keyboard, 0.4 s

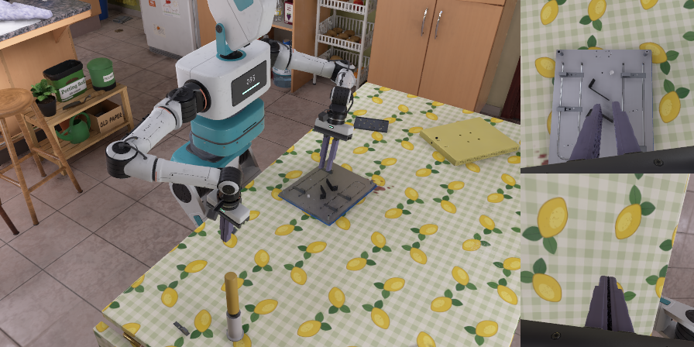R -125 1078 1088, -11 98 16, -77 -19 61, 2. L 217 1046 1405, -17 95 -26, -82 1 57, 18. Base. Camera 1153, -1 61 79, 100 2 0

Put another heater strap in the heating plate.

R> d72 r5 w55 i7 q20 l12 x2 L> a9 r17 s8 k14 e24 l3 z5
